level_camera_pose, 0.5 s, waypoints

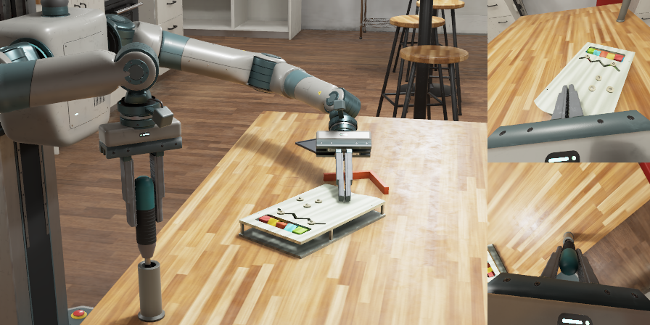R -175 529 1288, 0 100 0, -91 0 -43, 35. L 224 665 1737, -5 61 -79, -100 0 7, 4. Base. Camera 720, 0 32 95, 100 1 0
R456632572500600500409500457035 L556666684495561421400500507004 B500500500

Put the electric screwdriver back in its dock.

R457635572500600500409500457000 L556667684494561421400500507007
